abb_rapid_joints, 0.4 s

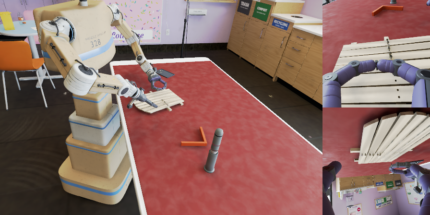R joints 71 40 -107 105 -15 -8 -9, 392 -58 107, 24 72 -65, -87 45 18, 110, tips 0 -64 146, 0 63 147. L joints 16 47 -65 96 12 3 128, 424 164 64, 69 -65 -31, -69 -72 -4, 1, tips 0 9 130, 0 -8 131. Torso joints 528. Base. Camera 693 -1058 758, -18 81 -56, 97 25 6
T_ROB_R: MoveAbsJ [71.0,39.9,-106.9,105.4,-15.0,-7.9,-8.8], vmax, fine, tool0;
T_ROB_R: g_MoveTo 109.9;
T_ROB_R: Set_thumb [0.0,-63.6,146.1];
T_ROB_R: Set_index [0.0,62.9,146.6];
T_ROB_L: MoveAbsJ [15.8,47.1,-64.9,95.5,11.7,3.3,127.8], vmax, fine, tool0;
T_ROB_L: g_MoveTo 0.8;
T_ROB_L: Set_thumb [0.0,9.3,130.3];
T_ROB_L: Set_index [0.0,-8.1,131.1];
Set_torso [527.9];
Set_base [0.0,0.0,0.0];

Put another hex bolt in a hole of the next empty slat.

T_ROB_R: Set_thumb [0.0,-64.0,145.9];
T_ROB_R: Set_index [0.0,62.6,146.5];
T_ROB_L: MoveAbsJ [14.4,40.3,-64.4,90.2,15.4,8.2,126.1], vmax, fine, tool0;
T_ROB_L: g_MoveTo 0.0;
T_ROB_L: Set_thumb [0.0,5.0,127.4];
T_ROB_L: Set_index [0.0,-0.5,126.9];
Set_base [-0.1,0.2,0.0];
